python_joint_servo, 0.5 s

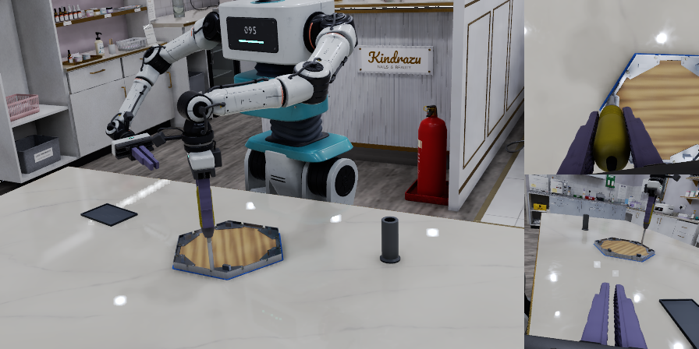R joints 18 70 -61 80 -13 66 -130, 361 -260 93, 17 96 -23, 98 -17 0, 8. L joints 75 28 -69 48 71 -91 164, 618 297 144, 0 0 -100, -55 -83 0, 34. Torso joints 407. Base. Camera 1464 1359 721, -66 -68 -34, -70 71 -7
right.servo_j([0.322, 1.222, -1.059, 1.395, -0.229, 1.156, -2.277])
right.gripper.move(0.008)
left.servo_j([1.305, 0.486, -1.200, 0.841, 1.234, -1.586, 2.861])
left.gripper.move(0.034)
torso.move(0.407)
base.move(0.000, 0.000, 0.000)

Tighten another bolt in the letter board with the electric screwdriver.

right.gripper.move(0.009)
left.servo_j([1.306, 0.487, -1.201, 0.846, 1.230, -1.588, 2.866])
left.gripper.move(0.024)
